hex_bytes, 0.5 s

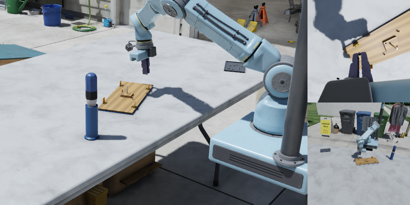R -6 591 1820, 11 99 -7, -54 0 -84, 6. Base. Camera 680, 1 37 93, 100 -4 0

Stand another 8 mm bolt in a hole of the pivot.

66EC9C8128509CF6CEFEE800800800
